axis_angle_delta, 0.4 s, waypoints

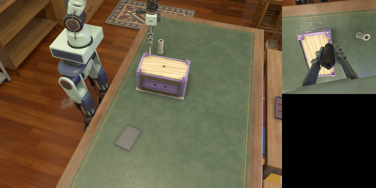R 415 168 1058, -1 -1 -100, -20 98 -1, 30. Base. Camera 738 -1001 2000, -20 60 -77, 95 31 -1

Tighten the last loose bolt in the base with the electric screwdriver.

position: 0.1 0.1 -0.8; gripper: 0.0
base: 0.0 0.0 0.0
